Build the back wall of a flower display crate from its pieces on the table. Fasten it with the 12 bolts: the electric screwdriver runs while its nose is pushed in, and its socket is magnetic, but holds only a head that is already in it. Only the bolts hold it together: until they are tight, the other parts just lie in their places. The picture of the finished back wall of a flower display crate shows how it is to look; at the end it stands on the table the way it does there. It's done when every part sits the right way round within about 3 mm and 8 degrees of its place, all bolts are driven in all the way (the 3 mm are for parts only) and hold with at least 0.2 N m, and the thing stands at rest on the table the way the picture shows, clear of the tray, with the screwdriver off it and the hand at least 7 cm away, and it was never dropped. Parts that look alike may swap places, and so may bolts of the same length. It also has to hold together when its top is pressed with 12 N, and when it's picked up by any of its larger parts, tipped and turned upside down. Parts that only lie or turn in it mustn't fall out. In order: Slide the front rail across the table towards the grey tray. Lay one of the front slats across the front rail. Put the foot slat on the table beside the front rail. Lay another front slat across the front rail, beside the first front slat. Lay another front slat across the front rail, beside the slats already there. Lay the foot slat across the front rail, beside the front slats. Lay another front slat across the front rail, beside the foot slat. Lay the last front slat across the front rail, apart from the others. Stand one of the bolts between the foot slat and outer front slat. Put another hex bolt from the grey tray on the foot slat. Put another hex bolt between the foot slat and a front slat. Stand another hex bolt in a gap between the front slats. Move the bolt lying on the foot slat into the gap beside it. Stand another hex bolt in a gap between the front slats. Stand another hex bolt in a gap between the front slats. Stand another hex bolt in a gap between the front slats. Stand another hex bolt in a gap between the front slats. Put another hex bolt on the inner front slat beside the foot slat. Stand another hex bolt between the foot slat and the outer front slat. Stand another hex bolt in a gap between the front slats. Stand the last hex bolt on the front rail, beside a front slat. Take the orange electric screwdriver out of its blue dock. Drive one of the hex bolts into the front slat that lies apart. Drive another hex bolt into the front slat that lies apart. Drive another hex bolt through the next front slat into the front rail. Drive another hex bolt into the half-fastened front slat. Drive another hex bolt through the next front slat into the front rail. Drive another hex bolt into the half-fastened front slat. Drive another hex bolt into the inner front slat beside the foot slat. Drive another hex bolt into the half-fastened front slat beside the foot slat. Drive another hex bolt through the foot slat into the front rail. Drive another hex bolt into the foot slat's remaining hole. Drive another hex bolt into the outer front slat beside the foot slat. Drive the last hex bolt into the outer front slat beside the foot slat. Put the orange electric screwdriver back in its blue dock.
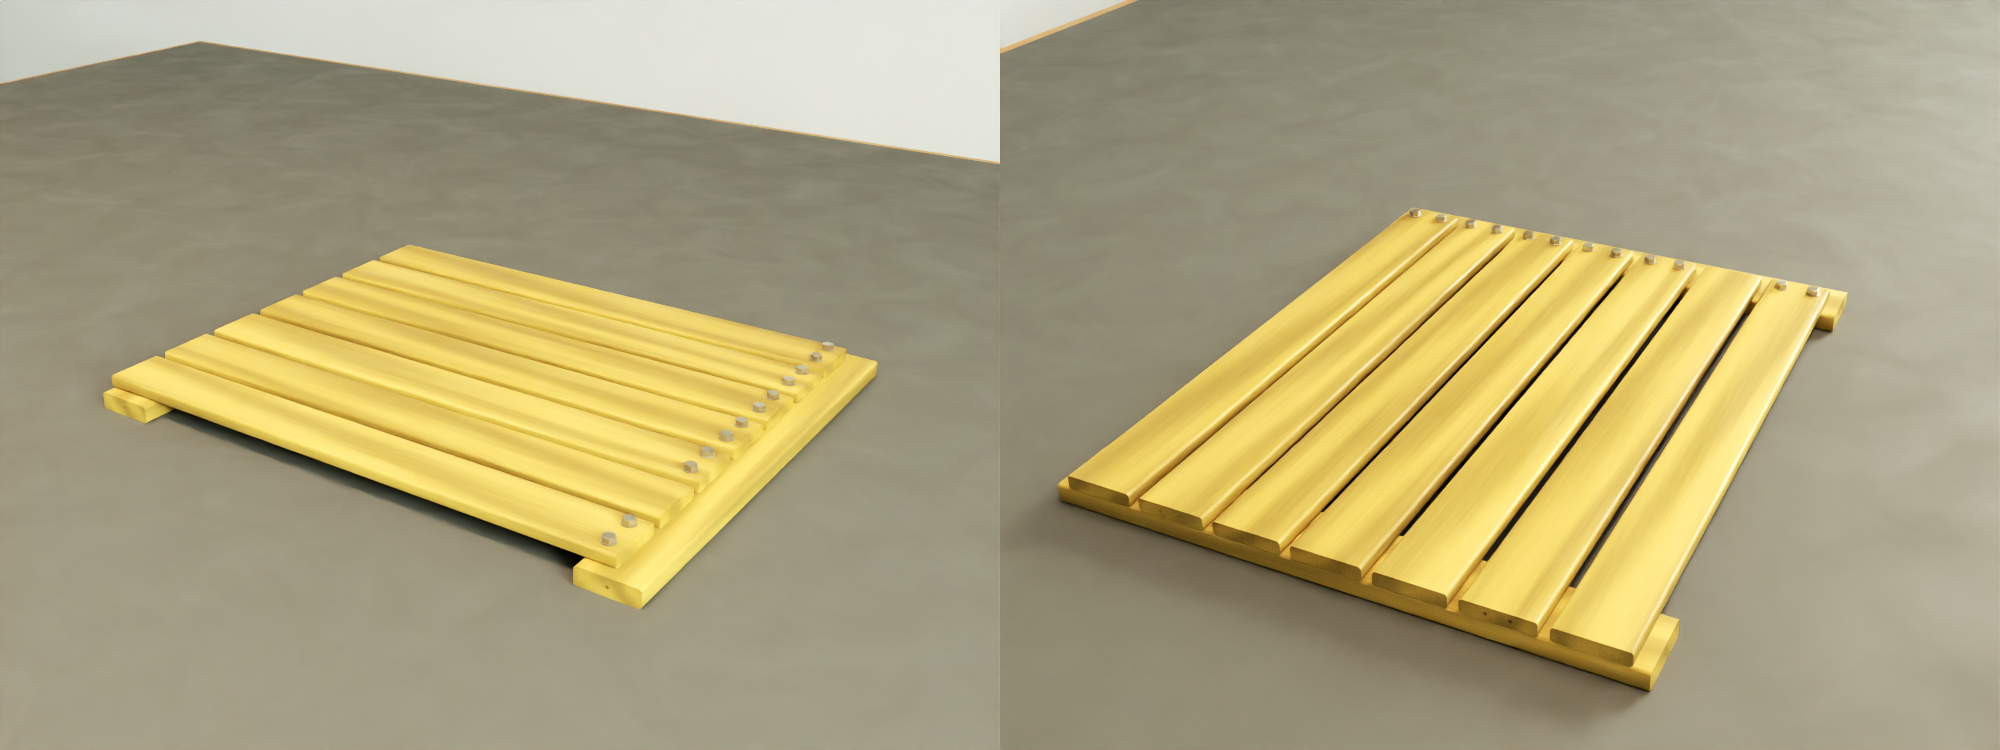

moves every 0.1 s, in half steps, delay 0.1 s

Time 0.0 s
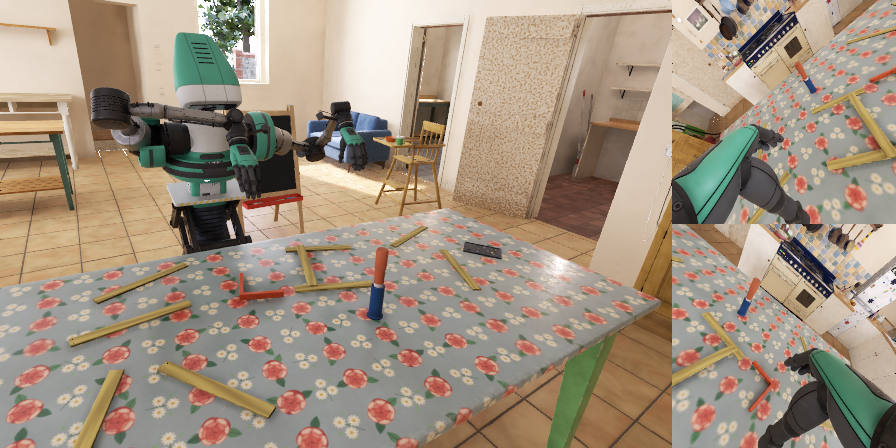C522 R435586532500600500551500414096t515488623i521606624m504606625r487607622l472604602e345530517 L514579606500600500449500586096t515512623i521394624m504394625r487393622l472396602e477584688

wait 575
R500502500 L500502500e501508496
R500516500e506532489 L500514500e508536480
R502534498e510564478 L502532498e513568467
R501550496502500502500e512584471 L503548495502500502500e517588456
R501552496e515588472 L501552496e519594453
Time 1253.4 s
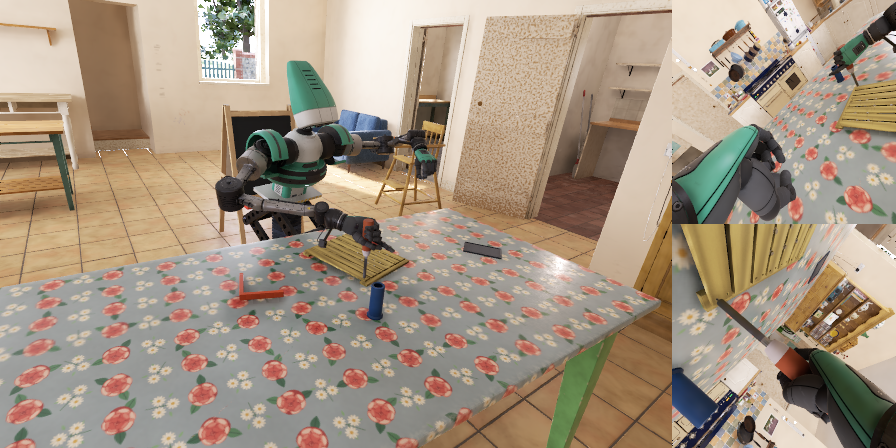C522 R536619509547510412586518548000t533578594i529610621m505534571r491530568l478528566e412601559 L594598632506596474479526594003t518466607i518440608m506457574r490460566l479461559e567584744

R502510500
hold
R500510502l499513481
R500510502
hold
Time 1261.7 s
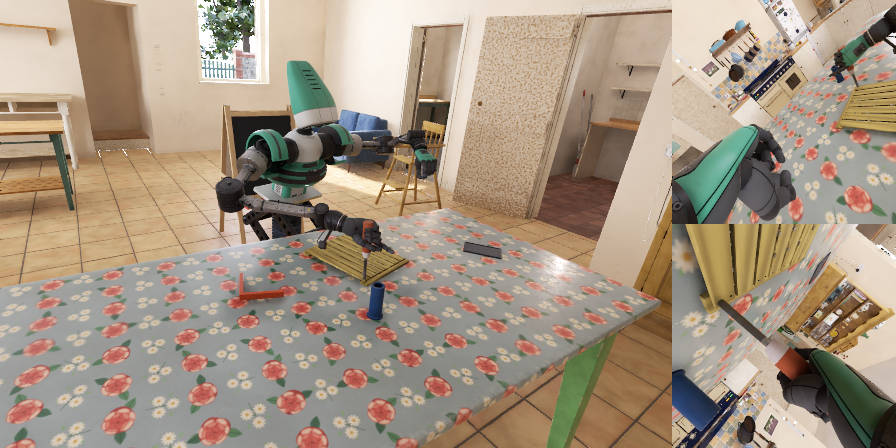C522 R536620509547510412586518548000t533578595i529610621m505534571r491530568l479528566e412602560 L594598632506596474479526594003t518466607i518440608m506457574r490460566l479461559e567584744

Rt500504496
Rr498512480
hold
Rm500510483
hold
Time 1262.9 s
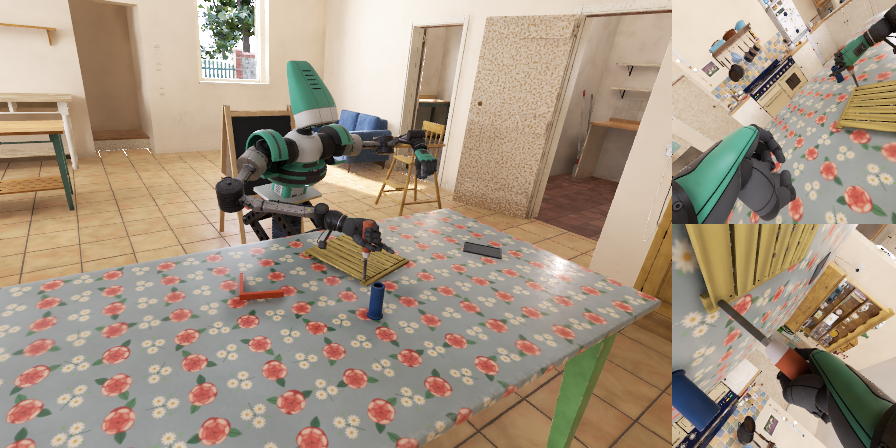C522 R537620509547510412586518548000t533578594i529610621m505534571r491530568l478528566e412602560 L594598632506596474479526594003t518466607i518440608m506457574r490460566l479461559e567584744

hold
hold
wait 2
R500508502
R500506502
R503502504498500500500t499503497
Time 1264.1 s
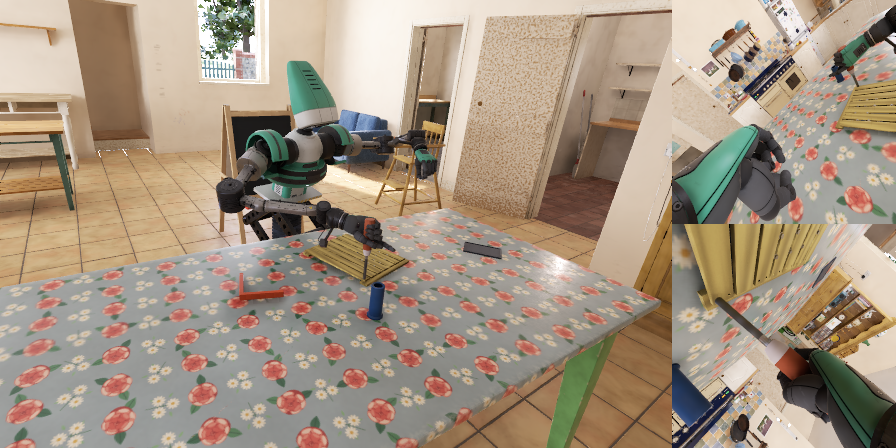C522 R538618513547502412585526546000t533578594i529610621m505534571r491530568l479528566e413603560 L594598631506596475479526594003t518466607i518440608m506457574r490460566l479461559e567584744

R515498544468500511500m500510484
R513502544468502511500
R513500540471502508500
R510498530477500507500
R508492521487500505500
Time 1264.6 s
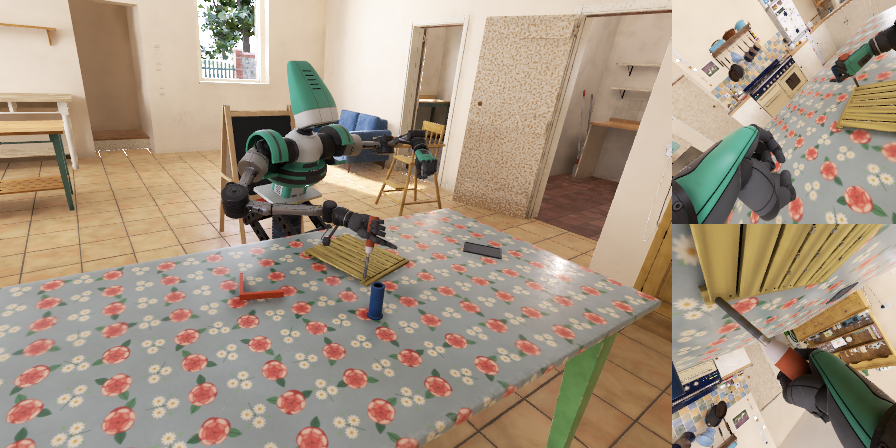C522 R542618523547483413582545536000t533578594i529610621m506534571r491530568l479528566e416608561 L594598631506596475479526594003t518466607i518440608m506457574r490460566l479461559e567584744

R505484513502500500500
R504480511515500495500
R507480513525500491500
R510484516530500490500
R510490518532500489500
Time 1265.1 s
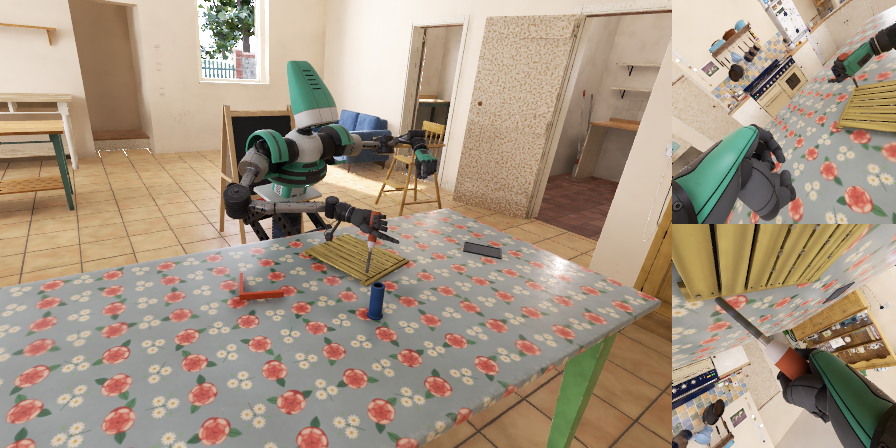C522 R544614529547483413583543536000t533578594i529610621m506534571r491530568l479528566e418608561 L594598631506596474479526594003t518466607i518440608m506457574r490460566l479461559e567584744

R512498518532500489500m499510484
R512504520532500489500e510500500
R510506516529500490500
R504502511521500492500t500504498
R502504508513500495500
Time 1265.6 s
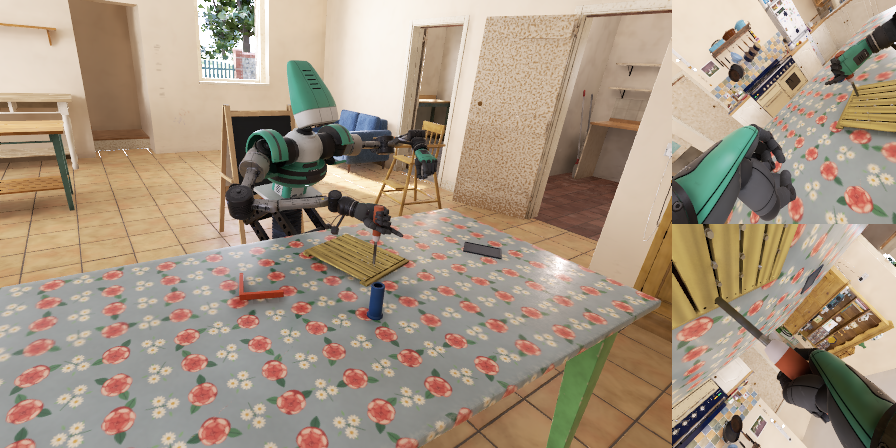C522 R547615533546504411586522546000t533578594i529610621m505534571r491530568l479528566e420608561 L594598631506596474479526594003t518466607i518440608m506457574r490460566l479461559e567584744

hold
hold
hold
Rt499504496
hold
hold
Rt500504496
Rl498512482
hold
Rt499504496
hold
hold
Rm500510484r498512481
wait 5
Rt499503497l499513481
hold
hold
hold
Rt500503498
hold
hold
Rm499510484
hold
Rr499512481
Rl498512481
hold
hold
Rt499504497
R498500500
R498504500
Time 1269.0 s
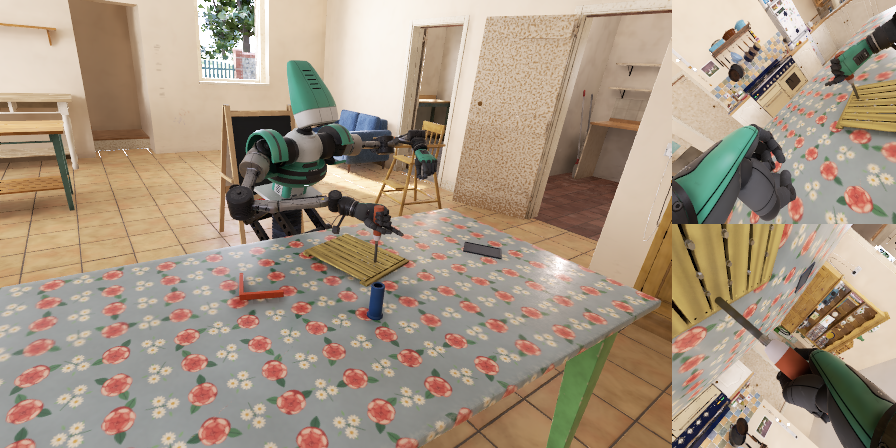C522 R547616534546507412587518547000t533578595i529610621m505534571r491530568l479528566e421609561 L594598631506596475479526594003t518466607i518440608m506457574r490460566l479461559e567584744

R496508499l499513481
R495512497
R497512496
R500510498
R500508500
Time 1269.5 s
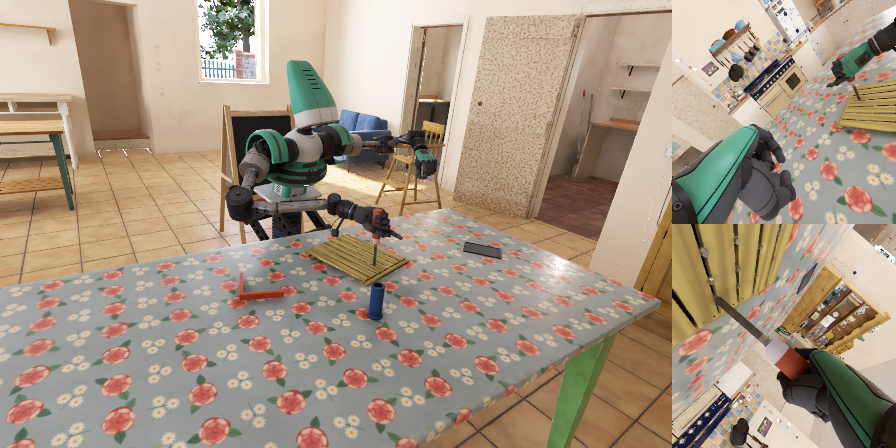C522 R547618533546507412587518547000t533578595i529610621m505534571r491530568l479528566e420610562 L594598631506596475479526594003t518466607i518440608m506457574r490460566l479461559e567584744

R500512500
R500514500m500510484
R500514500
R495510495504500497500
R490510490509500492500
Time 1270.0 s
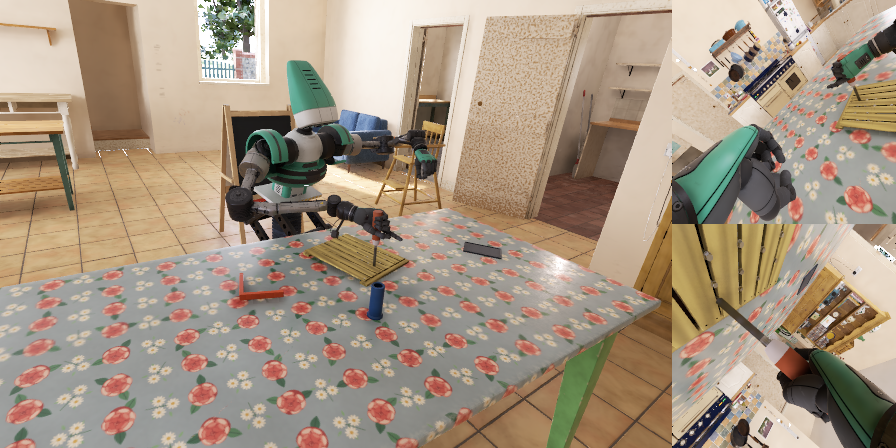C522 R547620533546508412587517547000t533578595i529610621m505534571r491530568l479528566e420611562 L594598632506596474479526594003t518466607i518440608m506457574r490460566l479461559e567584744

R487512486512500489500
R487512484512500489500
R490512490507500492500l498512481
hold
R500506500
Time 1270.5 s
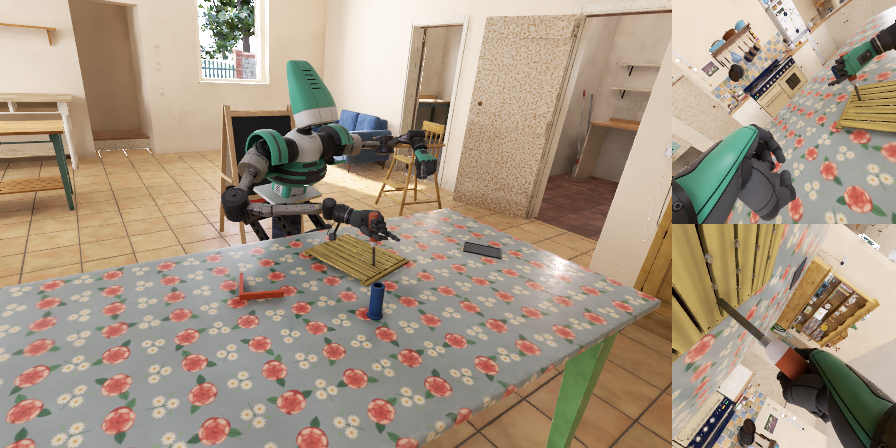C522 R544621530547513413587507548000t533578595i529610621m506534571r491530568l479528566e416612563 L594598632506596474479526594003t518466607i518440608m506457574r490460566l479461559e567584744

R500500502498502500500
R503492504496502503500l499513481
R508482507493500506500t500504496
R510474510489500506500
R511468512489500508500
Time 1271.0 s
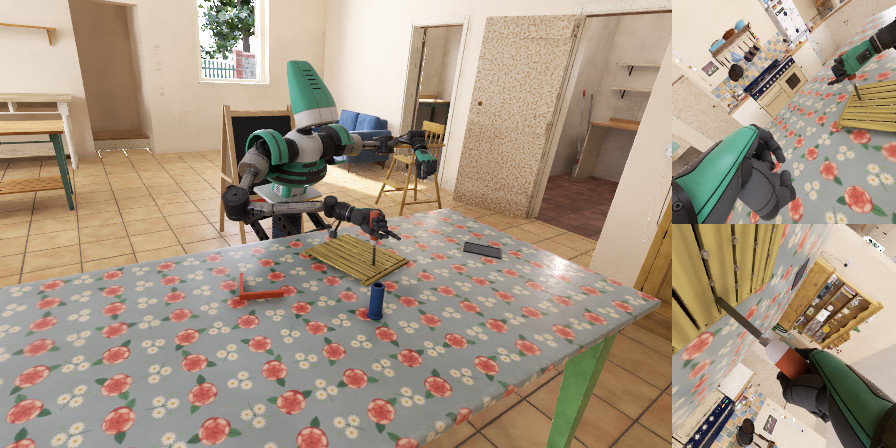C522 R545619531547511412587511548000t533578595i529610621m506534571r491530568l479528566e417611562 L594598631506597475479526594003t518466607i518440608m506457574r490460566l479461559e567584744

R504474497491500508500
R493482477495500505500r498512481
R485492456
R478496445
R476500442502500502500t499504497
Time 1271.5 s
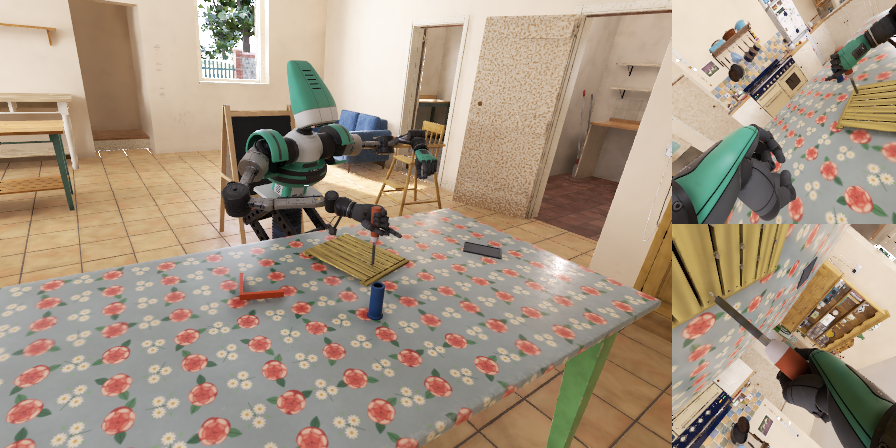C522 R544614526546508412587518547000t533578594i529610621m506534571r491530568l479528566e417606560 L594598631506596474479526594003t518466607i518440608m506457574r490460566l479461559e567584744

R476502444
R480502453
R484500464
R492498479
hold
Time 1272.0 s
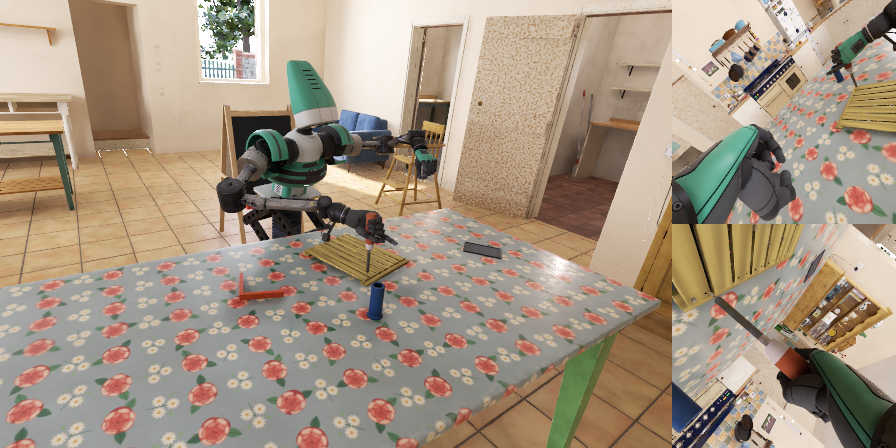C522 R539615513546508412586518547000t533578595i529610621m506534571r491530568l479528566e413602560 L594598631506596475479526594003t518466607i518440608m506457574r490460566l479461559e567584744

Rt499504496
hold
Rr499512481
hold
hold
hold
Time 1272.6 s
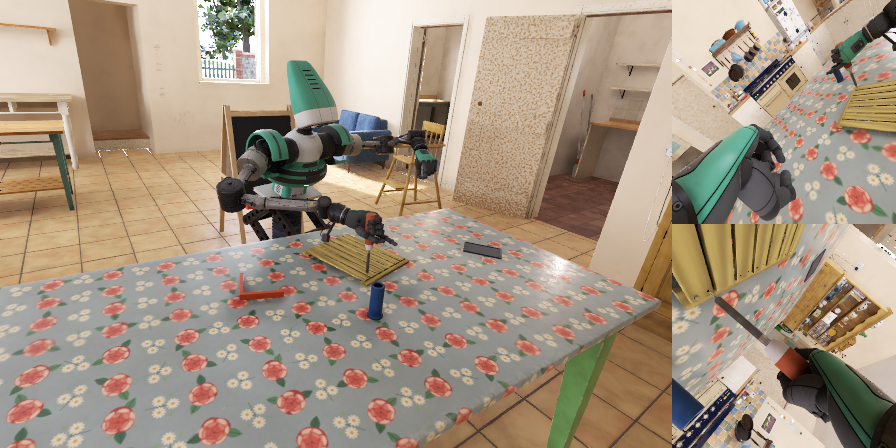C522 R539615513546509412587518547000t533578594i529610621m506534571r491530568l479528566e413602559 L594598631506596475479526594003t518466607i518440608m506457574r490460566l479461559e567584744

hold
hold
hold
hold
hold
Rt500503497
hold
Rm499511484
Rt499503498
hold
hold
hold
hold
hold
Rr498512481
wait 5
Rr499512481
Rl498512482
R500500502
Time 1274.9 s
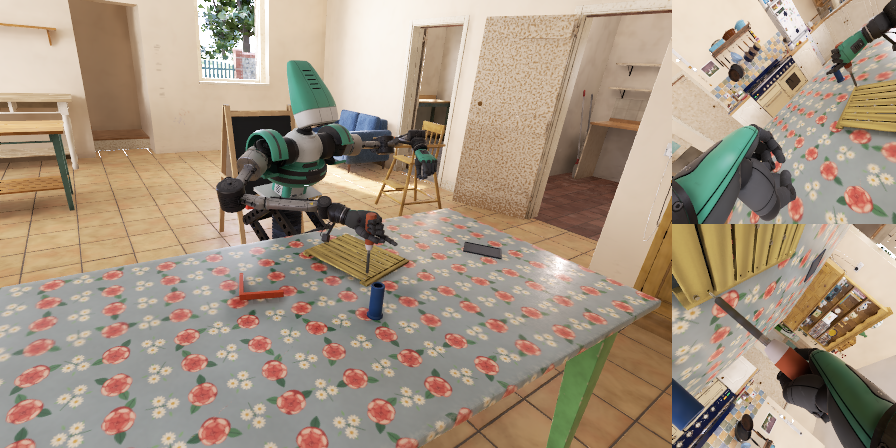C522 R539615513546509412586518547000t533578595i529610621m505534571r491530568l479528566e413602560 L594598631506596475479526594003t518466607i518440608m506457574r490460566l479461559e567584744

R502504502
R502506500
R502504500m500511485
R500502502t500503497
R500502502l499512481
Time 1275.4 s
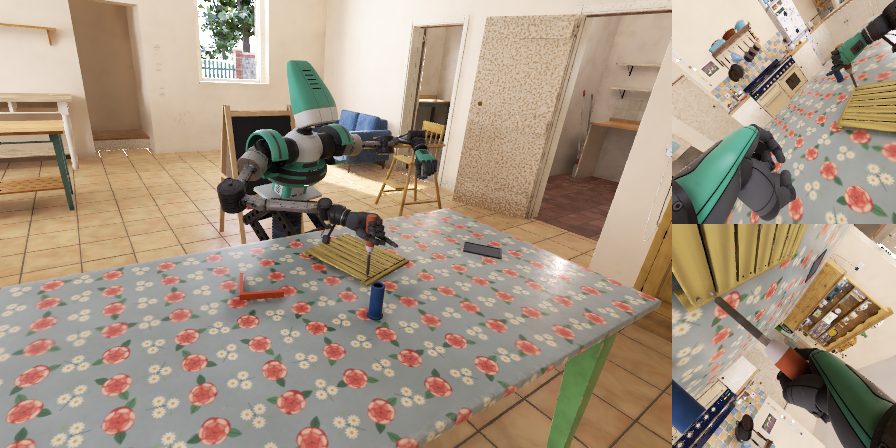C522 R539616512546509412587518547000t533578595i529610621m505534571r491530568l479528566e414603560 L594598631506597475479526594003t518466607i518440608m506457574r490460566l479461559e567584744

R500502500
Rm500510484
hold
hold
hold
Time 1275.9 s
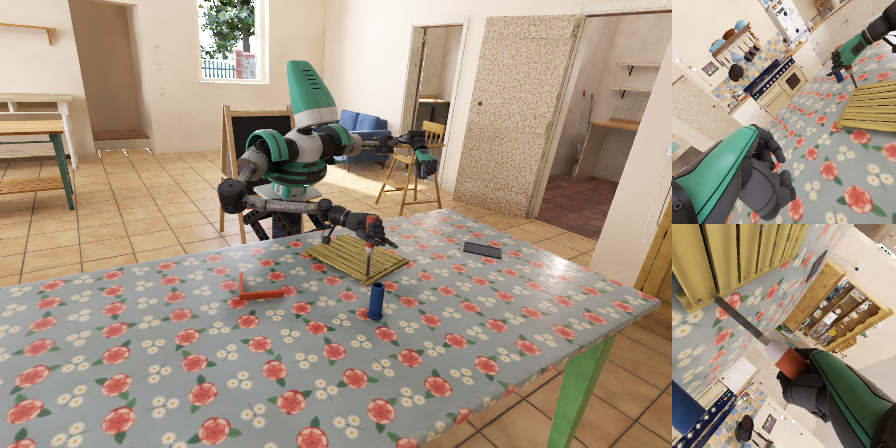C522 R539617512546509412586518547000t533578594i529610621m506534571r491530568l479528566e414603560 L594598631506596475479526594003t518466607i518440608m506457574r490460566l479461559e567584744

hold
hold
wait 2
Rm499510484
R498502502
R498504502
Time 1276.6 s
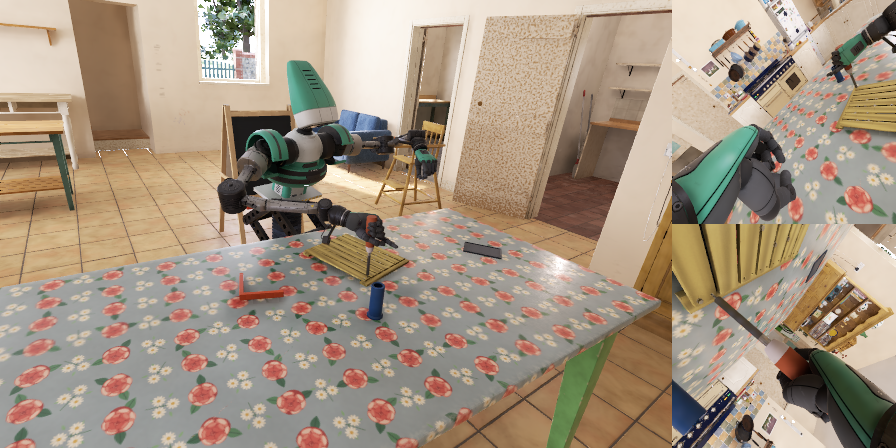C522 R539617512546509412586518547000t533578594i529610621m506534571r491530568l479528566e414603560 L594598631506596475479526594003t518466607i518440608m506457574r490460566l479461559e567584744

R500508502
R500508500
R498510500
R498514500
R500514500t499504498
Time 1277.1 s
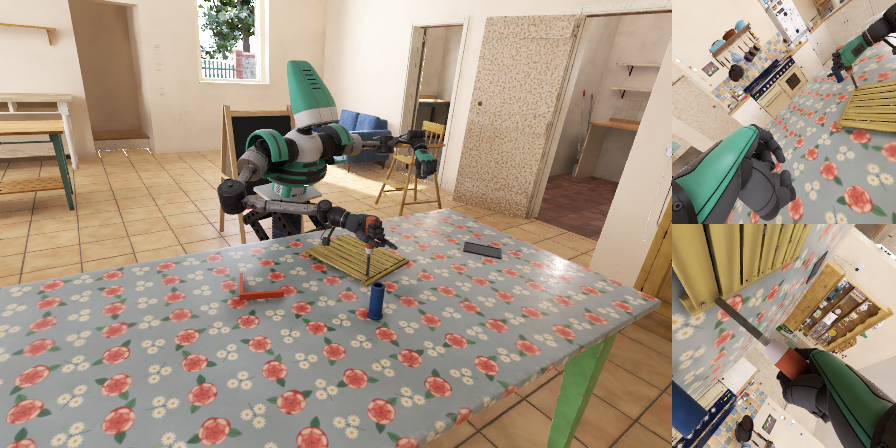C522 R539618513546509412586518547000t533578594i529610621m505534571r491530568l479528566e414604560 L594598632506596474479526594003t518466607i518440608m506457574r490460566l479461559e567584744

hold
hold
R500510500m500510484
Rt499504496
hold
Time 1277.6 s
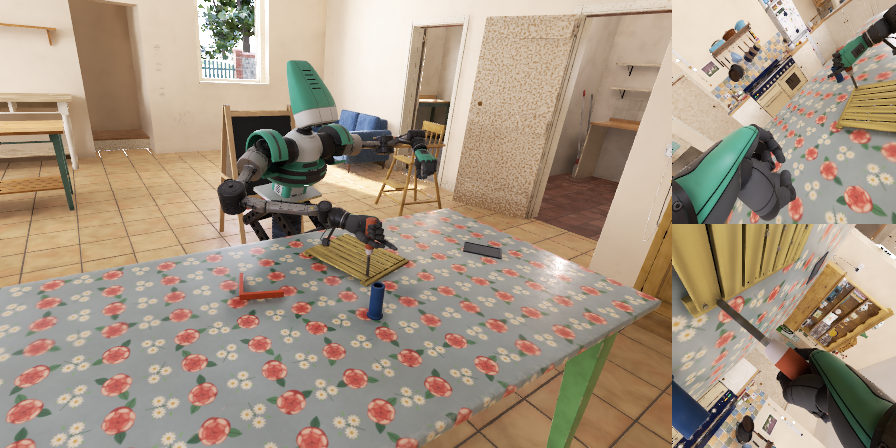C522 R539619513546509412586518547000t533577596i529610621m505534571r491530568l479528566e414604560 L594598632506596474479526594003t518466607i518440608m506457574r490460566l479461559e567584744

R498510500
Rt500504496
hold
Rt500504496
hold
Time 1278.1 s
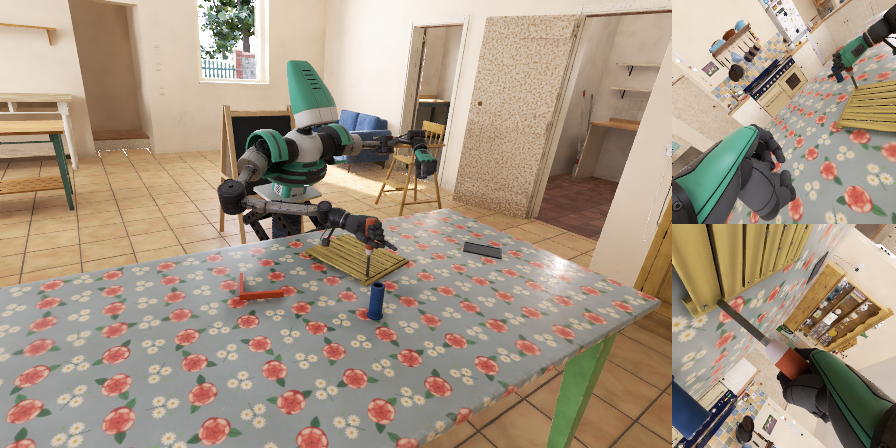C522 R539619513546509412586518547000t533578595i529610621m505534571r491530568l479528566e414604560 L594598632506596474479526594003t518466607i518440608m506457574r490460566l479461559e567584744

hold
R500510502
hold
hold
hold
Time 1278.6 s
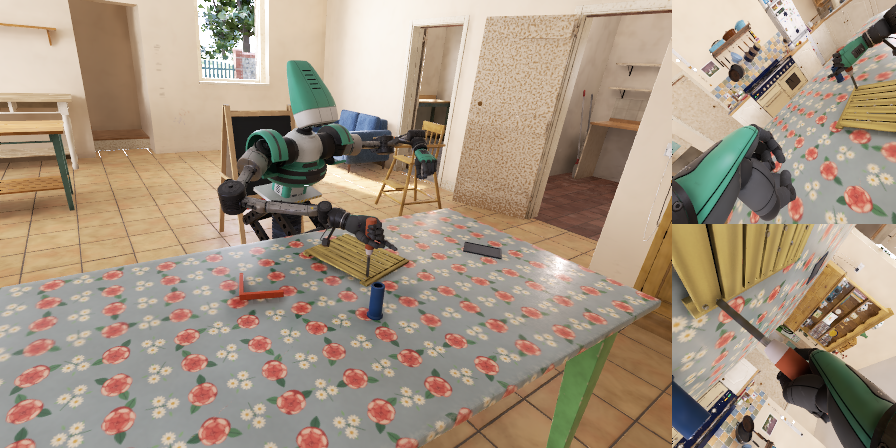C522 R539619513546509412586518547000t533578595i529610621m505534571r491530568l479528566e414604560 L594598632506596474479526594003t518466607i518440608m506457574r490460566l479461559e567584744

R500510500
Rl499513481
hold
Rm500510483
R498510500
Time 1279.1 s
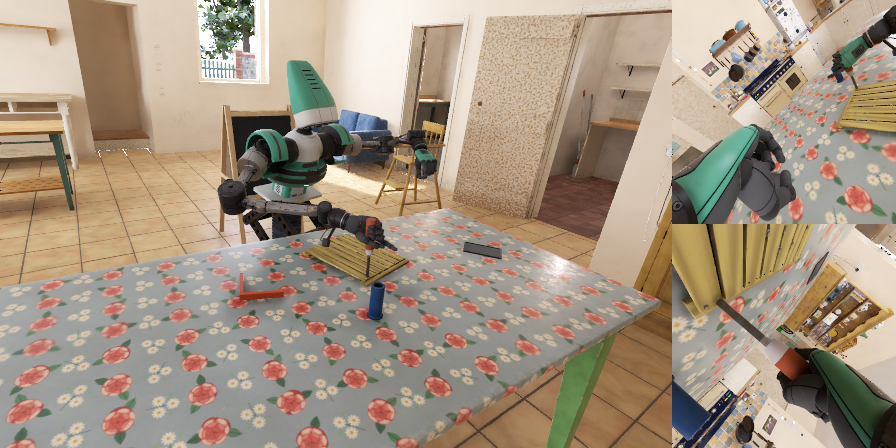C522 R539619513546509412586518547000t533578595i529610621m505534571r491530568l479528566e414604560 L594598632506596474479526594003t518466607i518440608m506457574r490460566l479461559e567584744

hold
R500512500
hold
hold
hold
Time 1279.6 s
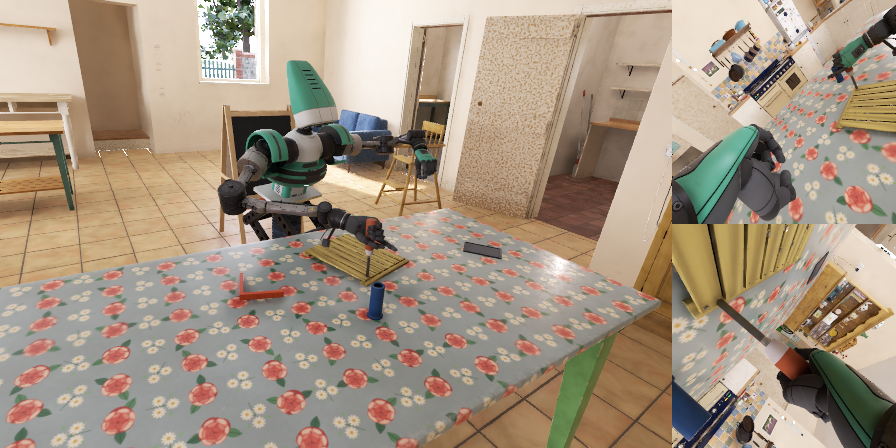C522 R539620513546509412586518547000t533578595i529610621m505534571r491530568l479528566e414605560 L594598632506596474479526594003t518466607i518440608m506457574r490460566l479461559e567584744

hold
hold
hold
Rm500510484
Rl499512481
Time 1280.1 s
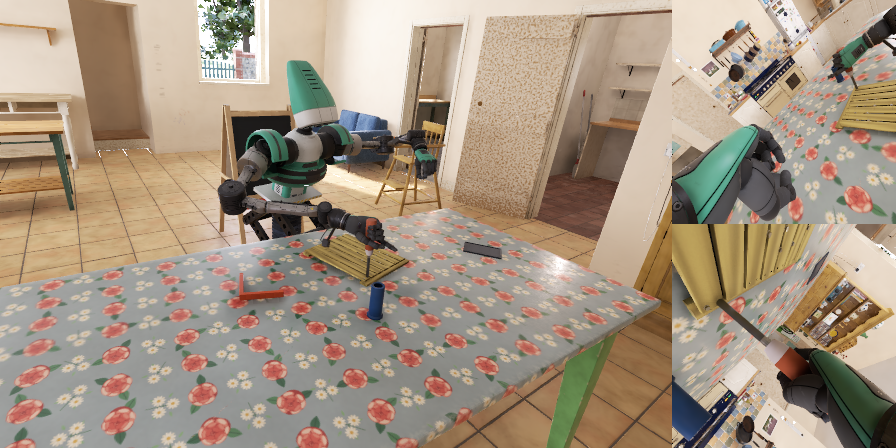C522 R539620513546509412586518547000t533578595i529610621m505534571r491530568l479528566e414605560 L594598632506596474479526594003t518466607i518440608m506457574r490460566l479461559e567584744

hold
hold
hold
R498512500
hold
